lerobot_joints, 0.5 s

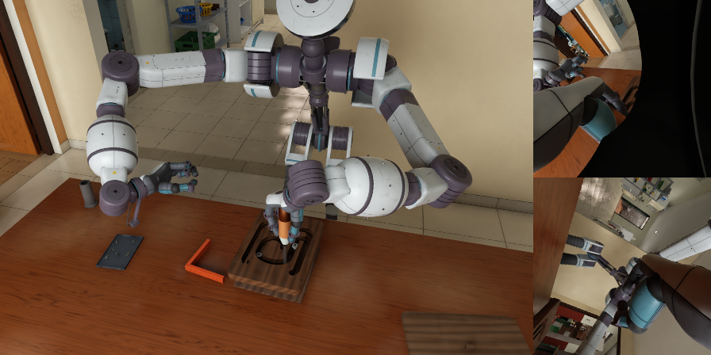R joints 132 55 -130 87 -5 115 -27, 552 -267 237, -34 94 -4, -94 -33 8, 10, tips 24 37 133, 26 80 135, 8 54 93. L joints 99 31 -60 92 -75 96 113, 685 40 198, 3 4 -100, 60 80 5, 24, tips 21 -33 153, 33 -76 154, 8 -78 153. Torso joints 393. Base. Camera 1540 242 971, -79 -23 -56, -27 96 -2
{"right_j1.pos": 132.1, "right_j2.pos": 54.5, "right_j3.pos": -129.9, "right_j4.pos": 87.3, "right_j5.pos": -5.1, "right_j6.pos": 115.1, "right_j7.pos": -27.3, "right_grip.pos": 9, "right_thumb_x.pos": 24.2, "right_thumb_y.pos": 36.7, "right_thumb_z.pos": 133.2, "right_index_x.pos": 25.9, "right_index_y.pos": 80.3, "right_index_z.pos": 135.1, "right_middle_x.pos": 8.3, "right_middle_y.pos": 54.5, "right_middle_z.pos": 92.8, "left_j1.pos": 99.3, "left_j2.pos": 30.7, "left_j3.pos": -60.1, "left_j4.pos": 91.7, "left_j5.pos": -75.4, "left_j6.pos": 96.3, "left_j7.pos": 113.5, "left_grip.pos": 20, "left_thumb_x.pos": 20.6, "left_thumb_y.pos": -32.8, "left_thumb_z.pos": 152.9, "left_index_x.pos": 33.3, "left_index_y.pos": -76.3, "left_index_z.pos": 154.3, "left_middle_x.pos": 8.2, "left_middle_y.pos": -78.1, "left_middle_z.pos": 153.4, "t1.pos": 393.5, "forward.pos": 0.0, "left.pos": 0.0, "turn_left.pos": 0.0}

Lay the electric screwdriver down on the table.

{"right_j1.pos": 132.1, "right_j2.pos": 54.5, "right_j3.pos": -129.9, "right_j4.pos": 87.3, "right_j5.pos": -5.0, "right_j6.pos": 115.1, "right_j7.pos": -27.3, "right_grip.pos": 9, "right_thumb_x.pos": 24.3, "right_thumb_y.pos": 36.2, "right_thumb_z.pos": 134.0, "right_index_x.pos": 25.7, "right_index_y.pos": 80.1, "right_index_z.pos": 134.9, "right_middle_x.pos": 8.0, "right_middle_y.pos": 54.2, "right_middle_z.pos": 92.8, "left_j1.pos": 99.2, "left_j2.pos": 30.6, "left_j3.pos": -60.2, "left_j4.pos": 91.5, "left_j5.pos": -75.3, "left_j6.pos": 96.4, "left_j7.pos": 113.5, "left_grip.pos": 7, "left_thumb_x.pos": 22.7, "left_thumb_y.pos": -59.7, "left_thumb_z.pos": 144.9, "left_index_x.pos": 31.3, "left_index_y.pos": -65.0, "left_index_z.pos": 150.3, "left_middle_x.pos": 8.7, "left_middle_y.pos": -64.9, "left_middle_z.pos": 148.4, "t1.pos": 393.4, "forward.pos": 0.1, "left.pos": 0.0, "turn_left.pos": 0.0}
